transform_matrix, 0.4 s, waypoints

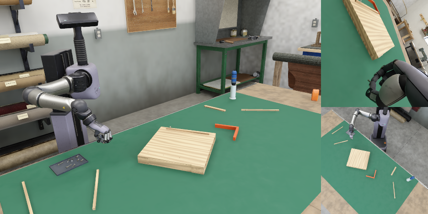R 330 -527 89, -2 -11 -99, 100 -3 -2, 0, tips 15 34 90, 16 46 91, 5 37 58, -8 35 51. Base. Camera 732 -1494 654, -13 92 -37, 99 12 -4
matrix: 0.026 0.999 -0.024 0.330 0.993 -0.029 -0.111 -0.527 -0.111 -0.021 -0.994 0.089; gripper: 0.000; thumb: 0.015 0.034 0.090; index: 0.016 0.046 0.091; middle: 0.005 0.037 0.058; ring: -0.008 0.035 0.051
base: 0.000 0.000 0.000

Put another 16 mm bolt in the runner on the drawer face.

matrix: 0.092 0.995 -0.031 0.434 0.980 -0.096 -0.172 -0.468 -0.174 -0.014 -0.985 0.087; thumb: 0.015 0.036 0.089; index: 0.016 0.044 0.091
